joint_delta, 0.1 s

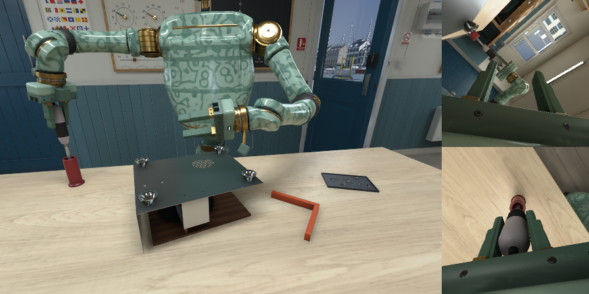R joints 99 68 -103 108 -135 108 -75, 433 -404 217, -3 -20 -98, -99 15 0, 31. L joints 34 30 -39 95 125 -49 -111, 500 27 232, 24 -97 -11, 61 6 79, 52. Torso joints 354. Base. Camera 986 185 364, -93 -13 -35, -14 99 -1

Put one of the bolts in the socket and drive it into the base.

R549502503504501560462490 L500500500501500500500500 B500500500
